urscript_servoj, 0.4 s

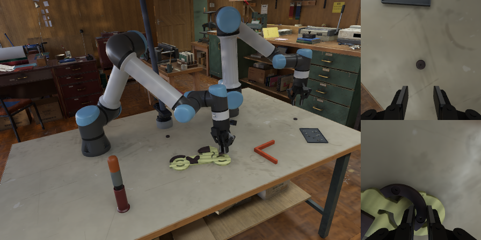R joints 43 32 96 135 94 116, 469 116 815, 14 3 -99, 95 28 14, 16. L joints -64 -4 131 127 90 86, 345 708 870, -1 0 -100, -50 -87 0, 37. Camera 1285 -443 1445, -83 35 -44, 42 90 -7
servoj([0.7449, 0.5650, 1.6691, 2.3517, 1.6444, 2.0306]) # right
rq_move(206) # right
servoj([-1.1214, -0.0691, 2.2882, 2.2168, 1.5696, 1.4958]) # left
rq_move(146) # left

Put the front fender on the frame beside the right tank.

servoj([0.7420, 0.5328, 1.6139, 2.2192, 1.6217, 1.2876]) # right
rq_move(255) # right
